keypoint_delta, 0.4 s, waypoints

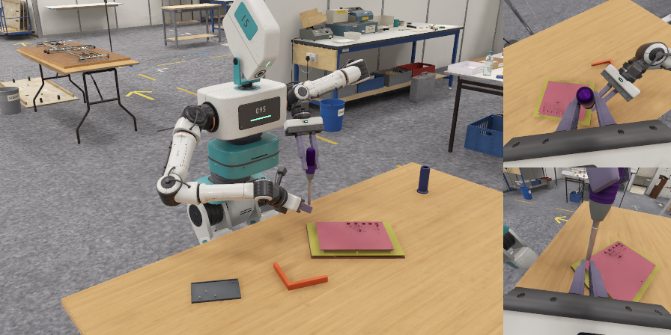R 179 808 1567, 60 55 58, 69 0 -72, 9. L 190 648 1571, 13 82 -55, -97 0 -24, 32. Base. Camera 925, -1 38 92, 100 2 0

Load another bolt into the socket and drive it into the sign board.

R476488479498503501501508491 L501487492531500508470500493 B500500500
